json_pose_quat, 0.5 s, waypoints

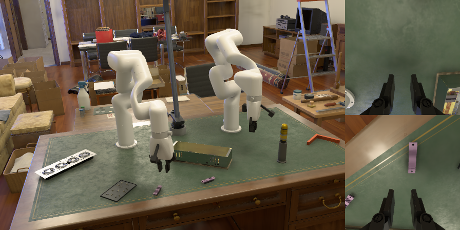R 574 -211 111, 2 3 -100, -54 -84 -3, 26. L 381 314 150, 0 0 -100, 77 -63 0, 26. Camera 1867 -446 856, -91 20 -36, 24 97 -5
{"right": {"position": [0.574, -0.211, 0.111], "rotation": [0.016, -0.959, 0.283, -0.006], "gripper": 0.026}, "left": {"position": [0.381, 0.314, 0.150], "rotation": [0.001, 0.904, 0.427, 0.001], "gripper": 0.026}}

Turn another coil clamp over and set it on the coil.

{"right": {"position": [0.598, -0.248, 0.074], "rotation": [0.003, -0.959, 0.282, -0.003]}}
